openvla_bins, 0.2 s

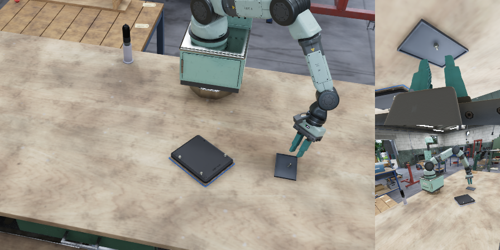R 389 93 1623, -36 83 42, 63 55 -55, 22. Camera 1249, 3 -72 -69

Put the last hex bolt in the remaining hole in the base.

125 135 131 118 118 138 47
